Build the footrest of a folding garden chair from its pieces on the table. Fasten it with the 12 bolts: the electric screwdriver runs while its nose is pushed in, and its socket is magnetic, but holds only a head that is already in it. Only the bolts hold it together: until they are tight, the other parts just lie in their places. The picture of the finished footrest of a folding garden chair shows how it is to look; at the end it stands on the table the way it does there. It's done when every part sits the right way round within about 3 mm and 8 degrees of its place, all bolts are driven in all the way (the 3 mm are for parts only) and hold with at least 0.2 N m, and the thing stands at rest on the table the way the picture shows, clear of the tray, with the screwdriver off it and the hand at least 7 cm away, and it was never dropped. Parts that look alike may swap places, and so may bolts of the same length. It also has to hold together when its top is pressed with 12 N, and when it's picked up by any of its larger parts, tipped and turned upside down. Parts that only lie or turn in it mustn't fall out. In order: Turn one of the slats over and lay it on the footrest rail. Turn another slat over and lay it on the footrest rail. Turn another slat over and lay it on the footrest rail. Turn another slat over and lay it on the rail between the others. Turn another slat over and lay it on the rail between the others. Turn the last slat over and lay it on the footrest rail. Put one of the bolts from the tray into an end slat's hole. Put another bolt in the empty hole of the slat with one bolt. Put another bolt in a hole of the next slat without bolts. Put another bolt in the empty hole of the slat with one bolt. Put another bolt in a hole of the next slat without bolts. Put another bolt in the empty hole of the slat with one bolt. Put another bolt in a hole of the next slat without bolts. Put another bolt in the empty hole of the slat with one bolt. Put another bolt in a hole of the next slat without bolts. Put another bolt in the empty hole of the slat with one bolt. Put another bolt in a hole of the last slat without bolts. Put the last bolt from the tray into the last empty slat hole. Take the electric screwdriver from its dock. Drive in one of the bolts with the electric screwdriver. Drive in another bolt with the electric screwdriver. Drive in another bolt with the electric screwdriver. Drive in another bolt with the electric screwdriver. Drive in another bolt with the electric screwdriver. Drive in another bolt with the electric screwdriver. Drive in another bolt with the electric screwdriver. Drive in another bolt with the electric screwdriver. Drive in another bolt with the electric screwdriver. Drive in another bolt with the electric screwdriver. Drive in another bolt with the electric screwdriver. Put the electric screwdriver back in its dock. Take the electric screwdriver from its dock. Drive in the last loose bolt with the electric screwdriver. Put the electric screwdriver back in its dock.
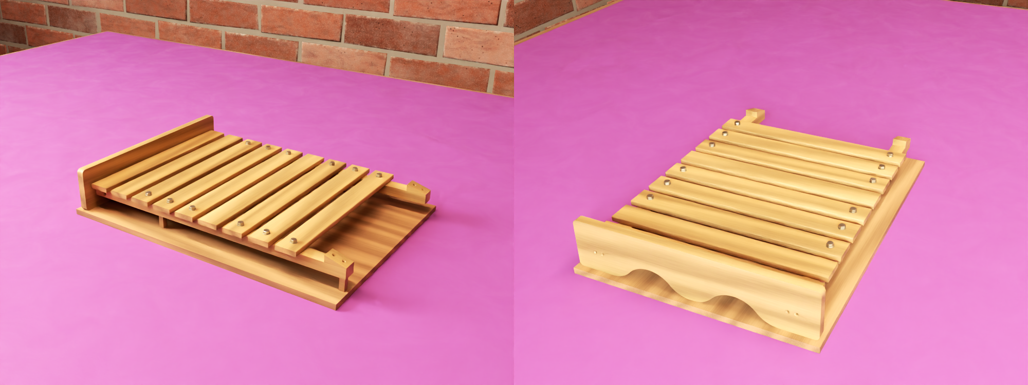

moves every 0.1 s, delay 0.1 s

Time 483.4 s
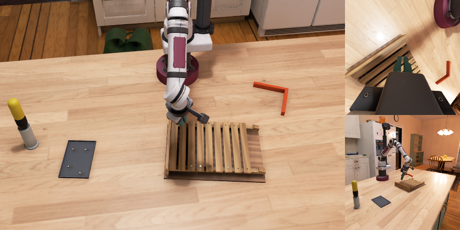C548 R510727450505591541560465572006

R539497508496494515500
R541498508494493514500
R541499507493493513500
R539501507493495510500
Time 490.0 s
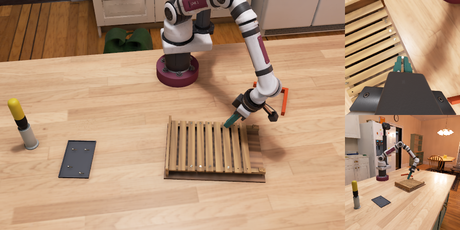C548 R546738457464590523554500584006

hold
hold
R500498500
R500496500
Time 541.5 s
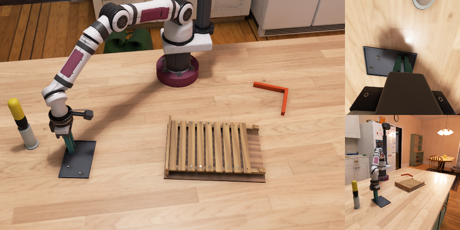C548 R416748438499600500498500600007

hold
R500500500500500500506
hold
hold
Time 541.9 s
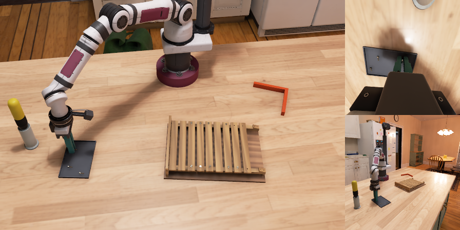C548 R416748438499600500498500600006

hold
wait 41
R500498500
R500494500
R500493500500502500500
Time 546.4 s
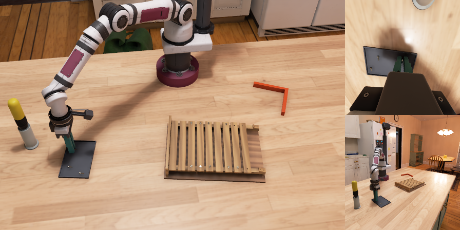C548 R416747438499600500498500600006

R500494500500505500500
R500496501500508500500
R500497501500511500500
R501498502500514500500
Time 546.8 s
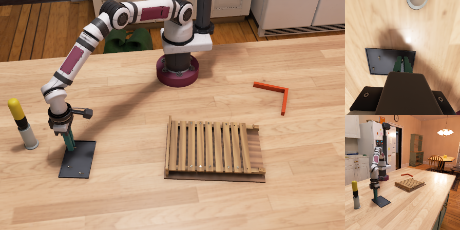C548 R416745439499600500507500600006

R502499503500516500500
R502500503500517500500
R501500503500518500500
R501500503500517500500
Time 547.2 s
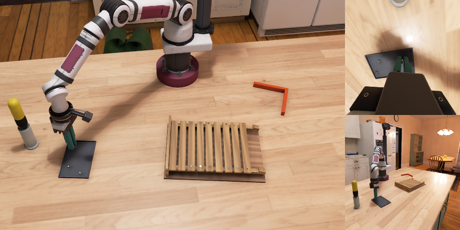C548 R416745440499600500532500595006

R502500504500517500500
R502500504500516500500
R502500504500515500500
R502500503500513500500
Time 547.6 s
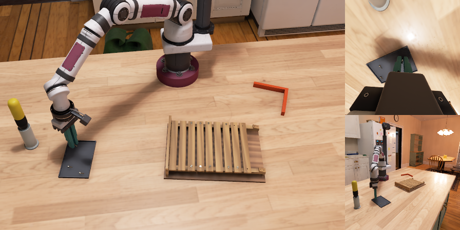C548 R417745441499600501554500584006

R502501501500511500500
R501502501500509500500
R501503501500507500500
R500504500500504500500
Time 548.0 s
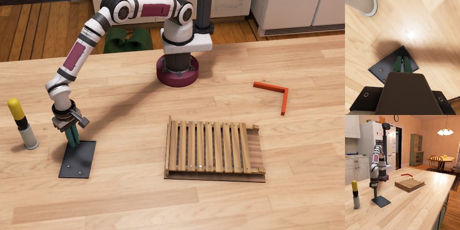C548 R418745442499600501567500574006

R500506500500502500500
R500506500
R500505500500500500514
R500503500500500500505
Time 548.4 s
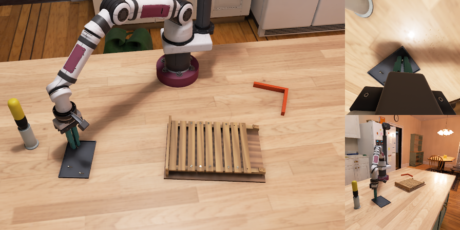C548 R418748442499600501569500572006

R500501500
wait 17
R500499500
R500496500
R500492499499500499500
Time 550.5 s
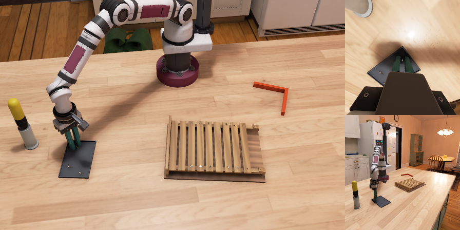C548 R418748442499600501569500572011

R500489499497500496500
R499489500494500494500
R499491501492500491500
R498493502490500489500
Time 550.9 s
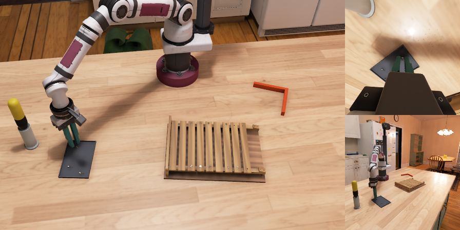C548 R418744442504600496570500572011

R497496503489500488500
R496498504488500488500
R495498504488500488500
R495498504488500487500
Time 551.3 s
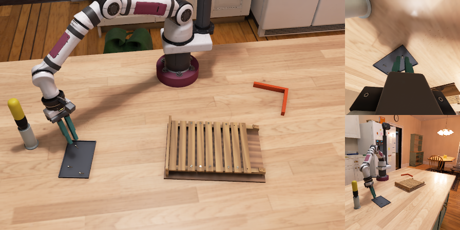C548 R417742443521596480569500572011

R495498505488500487500
R495498505488500488500
R495497504488500488500
R495497504488500487500
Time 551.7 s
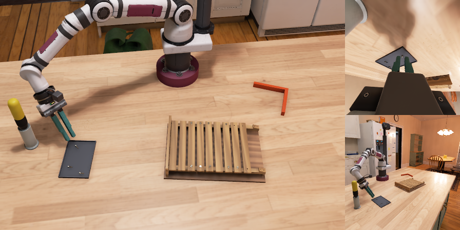C548 R415740445538585463569500572011

R495498505488500488500
R496498505489500490500
R497500503491500491500
R498502502493500492500
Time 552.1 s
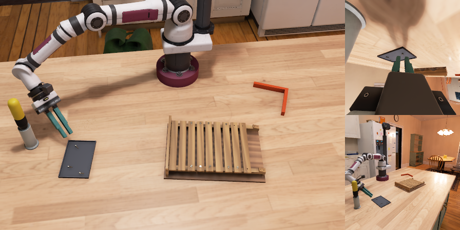C548 R413739447551570450569501572011

R500504501494500494500
R501505500496501495500
R501505499498501497500
R501504498499500499500
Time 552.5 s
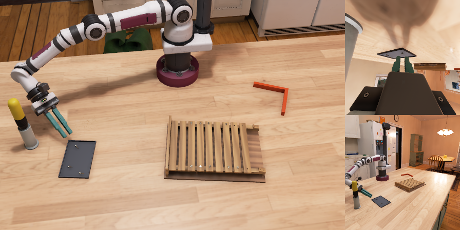C548 R413740447557560444570501572011

hold
hold
hold
hold
hold
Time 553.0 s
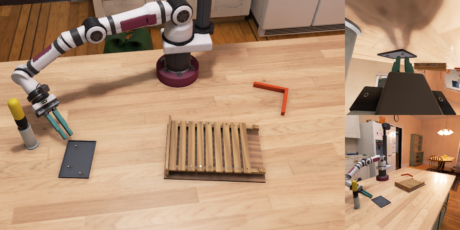C548 R413741447558559443570501572011

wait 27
R502501498
R505502495500501500500
R510503490
R513505487500502500500
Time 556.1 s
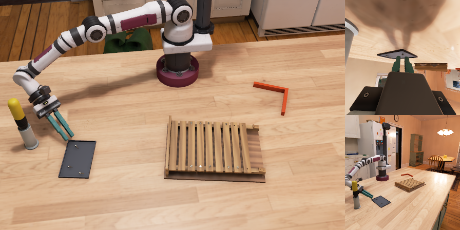C548 R414742445557559443570501571011

R513507489
R509507492
R505506495
R502506498500500500497
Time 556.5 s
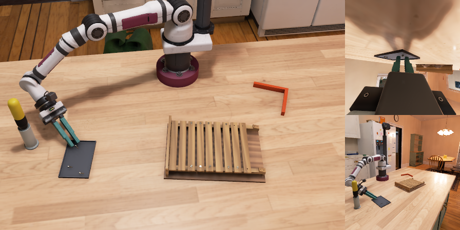C548 R419745441557558442571501570011

R501504499
hold
hold
R500501500500500500497
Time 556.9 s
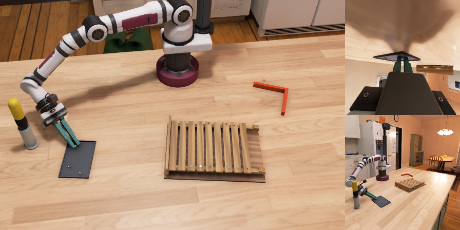C548 R419746440557558442571501570007

hold
hold
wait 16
R500498500
R500494500
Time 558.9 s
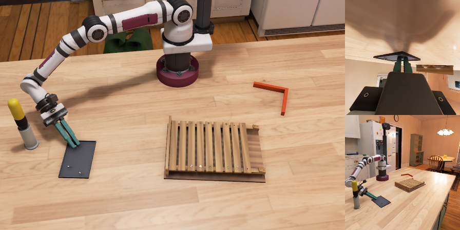C548 R419746440557558442571501570006

R502487501501500501500
R506480501
R514477501502500502500
R522479502503499504500
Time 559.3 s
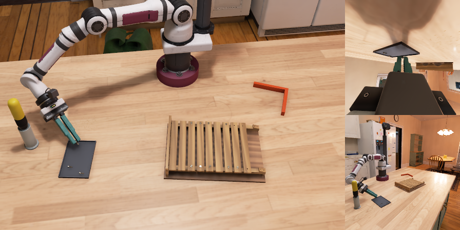C548 R421739441556560442572501570006

R532483503505498506500
R542487504508498509500
R548490506510497511500
R550494508511497511500
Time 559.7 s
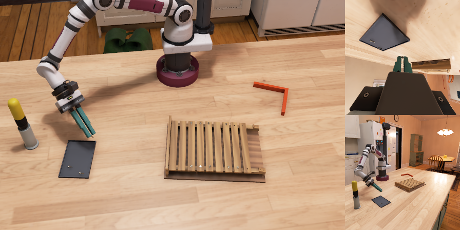C548 R437733442548571449571503571006

R551496508511497512500
R551498509511496512500
R550498508511496512500
R550496507511497512500
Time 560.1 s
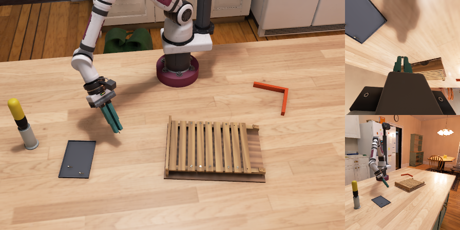C548 R458732445535586463567505574006

R551495506511497512500
R551495507511497512500
R551495507511497512500
R552496507511498512500
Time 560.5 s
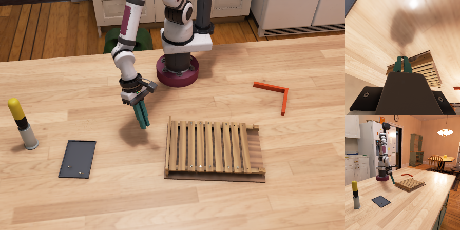C548 R480730448518596479563505577006

R552496506510498512500
R551496507510497511500
R550496507511498511500
R550495507511498512500
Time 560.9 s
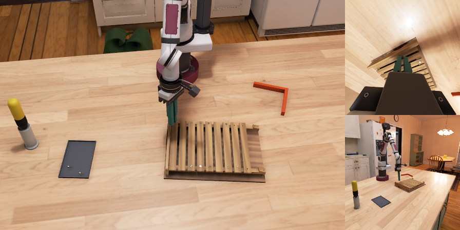C548 R502728451500600495560504580006

R550495507511498512500
R550495506511498511500
R551496506510498511500
R552496507510498511500
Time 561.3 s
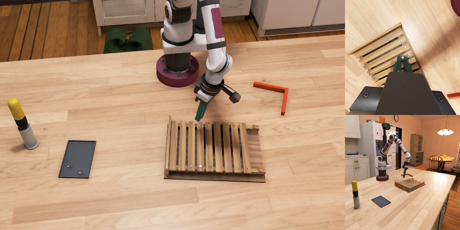C548 R524726453481598510557503582006

R549498506509498510500
R545502504507498508500
R539507503505499505500
R531512503504500502500
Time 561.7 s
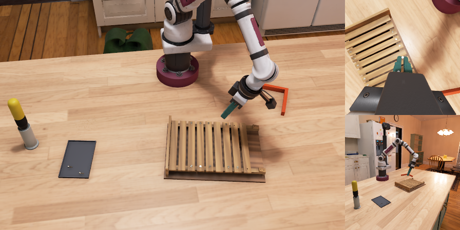C548 R544725456466592521554501584006

R522516503502500501500
R514519502
R508517501
R504512500
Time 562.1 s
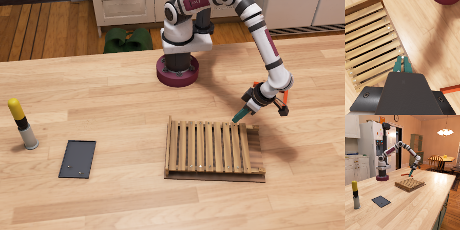C548 R552732457463590523554500584006

R502507500
hold
hold
hold
hold
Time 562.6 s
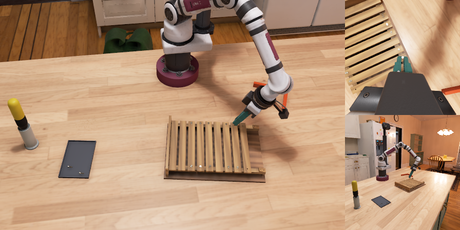C548 R553735457464590523554500584006

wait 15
R500502500
R501504500
R501505500
R500505500
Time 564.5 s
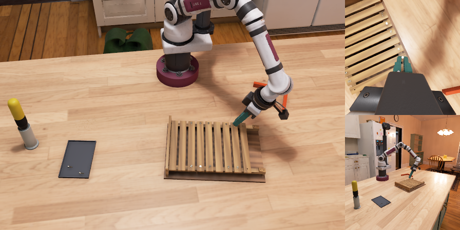C548 R553736457464590523554500584006

hold
hold
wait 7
R500502500
R500504500
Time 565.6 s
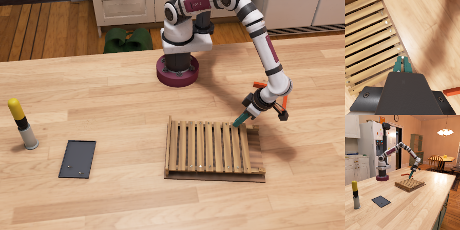C548 R553737457464590523554500584006

hold
hold
hold
hold
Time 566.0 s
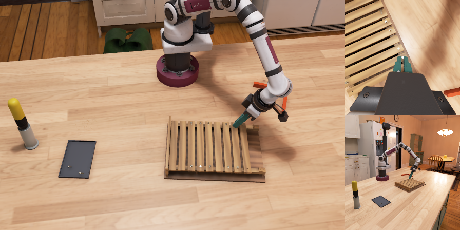C548 R553738457464590523554500584006

hold
hold
hold
hold
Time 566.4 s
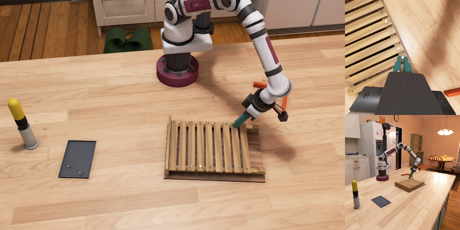C548 R553738457464590523554500584006

hold
R500500499
R499500499
hold
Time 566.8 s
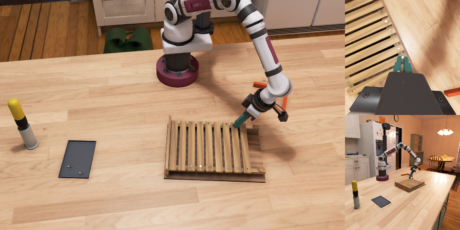C548 R553738456464590523554500584006

hold
hold
hold
hold
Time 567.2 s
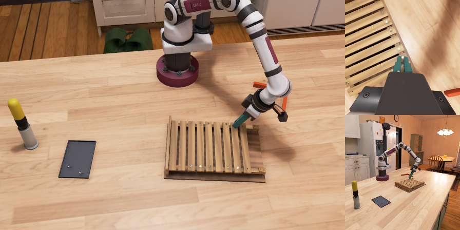C548 R553738456464590523554500584006

hold
hold
R500500500500500500505
hold
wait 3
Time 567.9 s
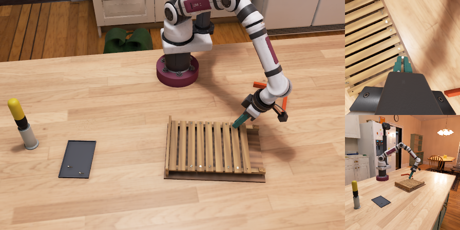C548 R553738456464590523554500584006

hold
hold
R500498500
R500496500
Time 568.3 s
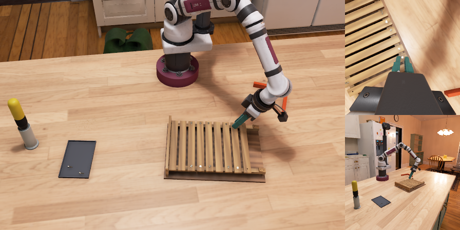C548 R553738456464590523554500584011

R501493499
R501490499
R502490499
R502492499
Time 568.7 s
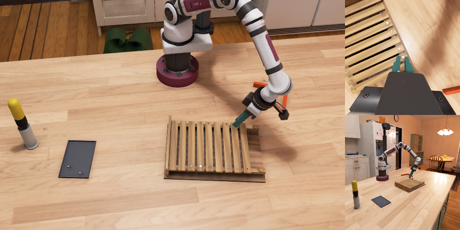C548 R553735456464591523554500584011

hold
R500498500
hold
R500500500
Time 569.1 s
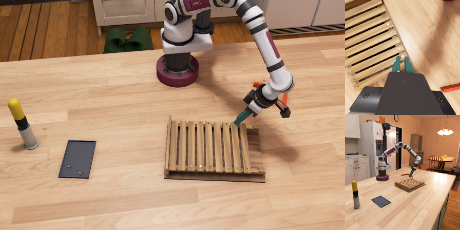C548 R554733456464590523554500584011

hold
hold
hold
hold
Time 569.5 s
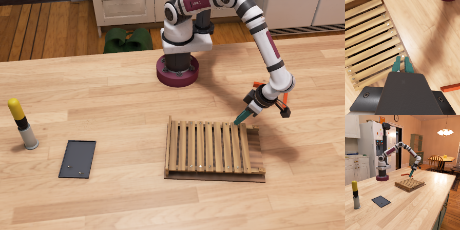C548 R554733456464590523554500584011

hold
hold
hold
hold
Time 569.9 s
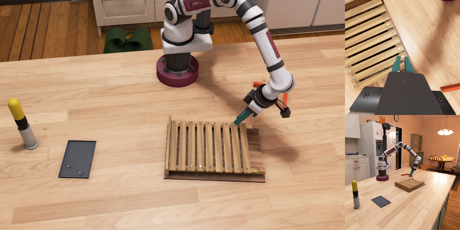C548 R554733456464590523554500584011

hold
hold
hold
hold
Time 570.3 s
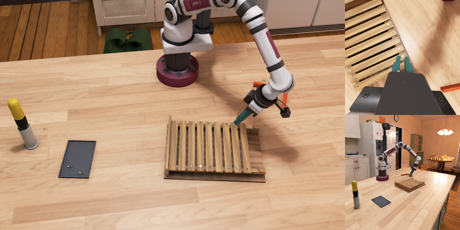C548 R554733456464590523554500584011

hold
hold
hold
hold
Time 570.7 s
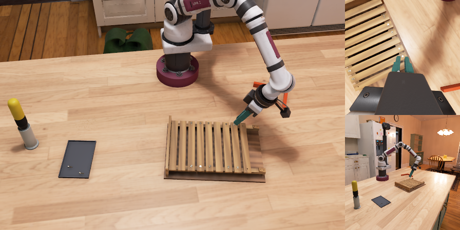C548 R554733456464590523554500584011

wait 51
R498500500
R494499499
R486499497
R478499494500499500500
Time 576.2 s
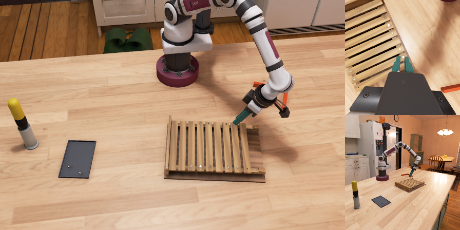C548 R552733456464590523554500584011

R470499492500498499500
R461499490499497499500
R455498487499495498500
R452498484499494498500
